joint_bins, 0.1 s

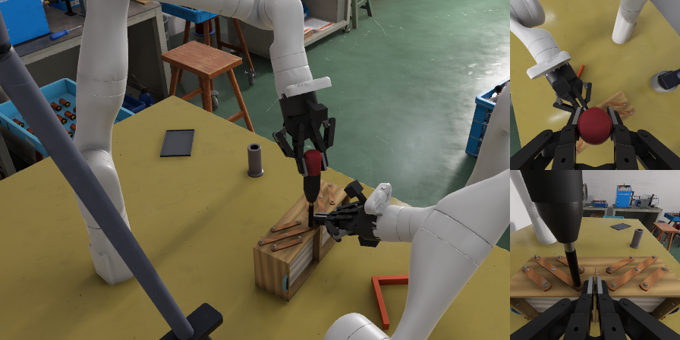R joints -10 50 -16 121 -76 58 -13, 388 -31 144, -13 92 -36, 99 14 0, 3. L joints 25 17 -4 94 -31 69 -84, 360 -12 307, -21 -46 -87, -91 40 0, 35. Camera -348 -544 945, 57 56 -60, 68 -73 -4

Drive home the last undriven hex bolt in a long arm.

128 128 128 128 128 128 128 17 128 128 128 128 128 128 128 61
